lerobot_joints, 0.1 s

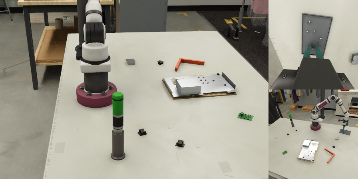R joints -91 46 97 -11 43 -3, -7 429 786, -1 0 -100, 99 -14 -1, 18. Camera 1 -1324 1496, 11 88 -47, 99 -11 2
{"j1.pos": -90.7, "j2.pos": 46.5, "j3.pos": 96.6, "j4.pos": -10.8, "j5.pos": 42.9, "j6.pos": -2.9, "grip.pos": 23}

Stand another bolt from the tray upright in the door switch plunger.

{"j1.pos": -90.7, "j2.pos": 46.9, "j3.pos": 96.6, "j4.pos": -10.7, "j5.pos": 42.5, "j6.pos": -2.7, "grip.pos": 14}
